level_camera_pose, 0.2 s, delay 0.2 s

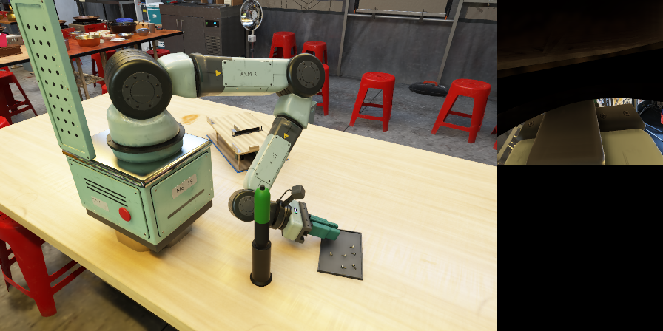R 197 551 609, 93 36 -1, 1 0 100, 11. Camera 579, 0 51 86, 100 1 0
R549638402593536499501500600011

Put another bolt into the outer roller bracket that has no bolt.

R549639402593536499501500600011
